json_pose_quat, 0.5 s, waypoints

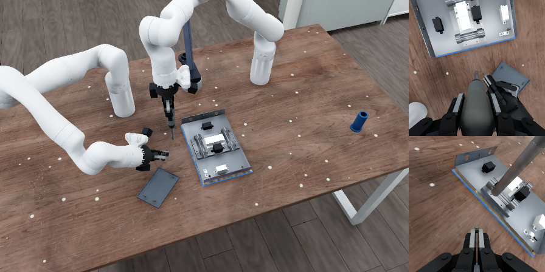R 406 -238 82, -32 69 -66, 68 65 35, 2. L 374 -189 267, 1 2 -100, 97 -24 1, 34. Camera 1131 -337 1096, -58 21 -78, 32 95 1
{"right": {"position": [0.406, -0.238, 0.082], "rotation": [0.286, -0.293, -0.861, -0.301], "gripper": 0.002}, "left": {"position": [0.374, -0.189, 0.267], "rotation": [0.004, -0.788, -0.615, -0.011], "gripper": 0.034}}

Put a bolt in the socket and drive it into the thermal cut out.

{"right": {"position": [0.394, -0.233, 0.087], "rotation": [0.444, -0.424, -0.736, -0.285], "gripper": 0.000}, "left": {"position": [0.378, -0.215, 0.268], "rotation": [-0.001, -0.788, -0.615, -0.007], "gripper": 0.000}}
